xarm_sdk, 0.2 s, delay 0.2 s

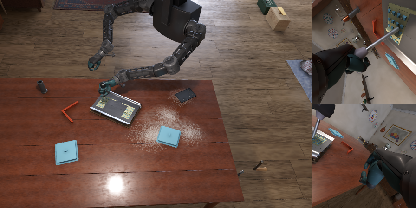R 620 -260 95, 42 0 -91, 91 0 42, 3, tips 17 34 106, 18 60 108, 6 44 74, -10 40 66. L 773 31 171, 85 52 -6, -52 86 5, 0, tips 36 -63 103, 20 -35 70, 5 -34 70, -9 -31 65. Base. Camera 1327 869 1419, -49 -34 -80, -66 75 8
right.set_servo_cartesian([619.6, -260.4, 95.0, 155.0, 0.1, 89.8])
right.set_gripper_position(27)
right.move_thumb(17.4, 34.1, 106.5)
right.move_index(18.4, 60.2, 107.7)
right.move_middle(6.4, 43.9, 74.0)
right.move_ring(-10.3, 40.0, 66.3)
left.set_servo_cartesian([773.3, 30.6, 171.4, 141.7, 85.5, 172.8])
left.set_gripper_position(0)
left.move_thumb(35.7, -62.9, 103.1)
left.move_index(19.6, -35.3, 70.5)
left.move_middle(5.1, -33.5, 70.4)
left.move_ring(-8.7, -30.7, 64.7)
base.move(0.0, 0.0, 0.0)

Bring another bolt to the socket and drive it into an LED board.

right.set_servo_cartesian([618.9, -260.6, 94.7, 155.0, 0.1, 89.8])
right.set_gripper_position(22)
right.move_thumb(18.0, 34.3, 106.9)
right.move_index(18.6, 59.9, 108.0)
right.move_middle(6.4, 44.0, 73.2)
right.move_ring(-10.3, 40.0, 66.4)
left.set_servo_cartesian([773.7, 29.9, 166.6, 139.7, 85.1, 170.6])
left.move_thumb(34.8, -64.3, 101.9)
left.move_index(21.6, -44.3, 56.5)
left.move_middle(5.4, -47.4, 61.2)
left.move_ring(-9.2, -42.7, 51.7)
